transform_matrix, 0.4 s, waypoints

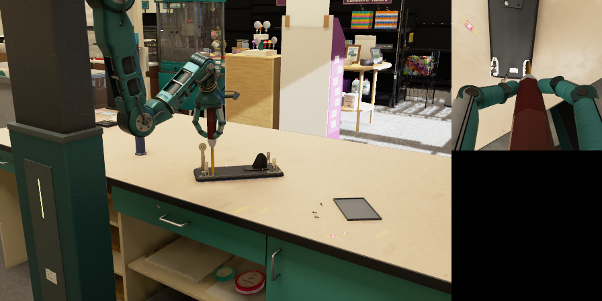R 421 -46 168, 2 -1 -100, -93 -37 -1, 24, tips 0 -19 151, 21 12 151, -15 9 151. Base. Camera -717 -969 543, 76 58 -28, 60 -80 -1
matrix: 0.370 -0.929 0.020 0.421 -0.929 -0.370 -0.012 -0.046 0.018 -0.014 -1.000 0.168; gripper: 0.024; thumb: 0.000 -0.019 0.151; index: 0.021 0.012 0.151; middle: -0.015 0.009 0.151
base: 0.000 0.000 0.000

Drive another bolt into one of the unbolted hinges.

matrix: 0.370 -0.929 0.015 0.420 -0.929 -0.371 -0.011 -0.045 0.016 -0.010 -1.000 0.172; gripper: 0.008; thumb: 0.002 -0.005 0.145; index: -0.018 0.001 0.128; middle: 0.013 0.003 0.135
base: 0.001 0.000 0.000
